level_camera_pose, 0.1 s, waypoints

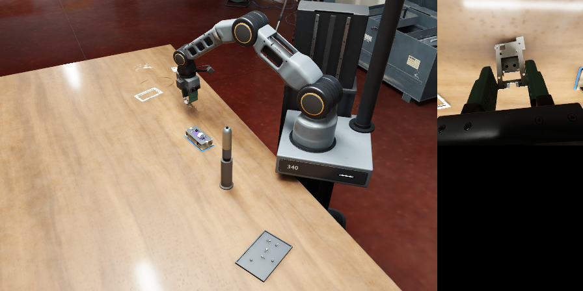R -122 854 1440, 5 100 5, 59 1 -81, 40. Base. Camera 934, 0 61 79, 100 0 0
R470714610505600505559501419040 B500500500

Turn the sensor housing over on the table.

R469713612467594492526501403037 B500500499
